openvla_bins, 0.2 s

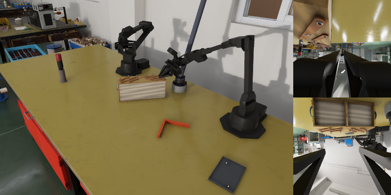R -111 -285 1367, 32 73 -60, 94 -15 32, 66. L 77 -124 1199, -84 54 -6, 36 46 -81, 6. Camera 664, 1 -86 -50

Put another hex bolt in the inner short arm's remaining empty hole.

128 128 128 128 128 128 255 120 122 142 128 138 145 0
